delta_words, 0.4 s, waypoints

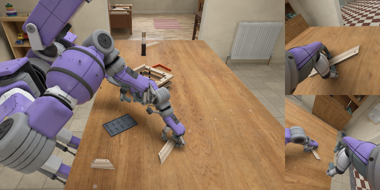R -14 365 491, 0 100 0, 99 0 -15, 26, tips 16 18 106, 16 75 107, 6 44 74, -10 40 66. L 132 642 564, -12 98 -14, -83 -2 56, 17, tips 17 -25 106, 17 -69 107, 6 -45 63, -10 -42 56. Base. Camera 638, 0 56 83, 100 -1 0

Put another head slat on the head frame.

R right 0 open 1t499500500i500500500m500500500r500500500 L up 13 away 2 ccw 1 close 15t501492498i501507498m500500500r500500500 B500500500
